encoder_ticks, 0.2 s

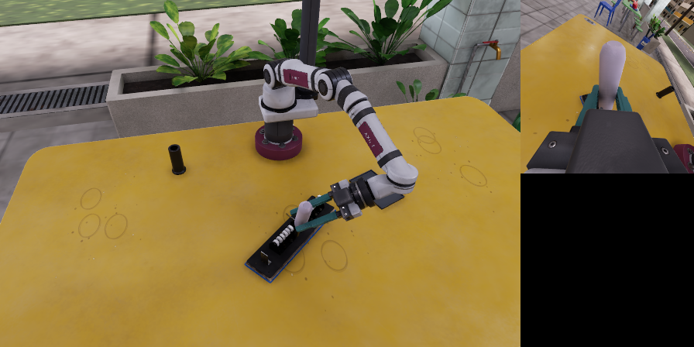R joints -16 64 51 -97 117 58, 509 -65 189, -8 -89 -45, -92 -11 37, 29. Camera 1053 -237 860, -73 11 -68, 18 98 -2
1865,2781,2627,950,3382,2704,29

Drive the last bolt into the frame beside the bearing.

1875,2782,2619,892,3463,2797,0
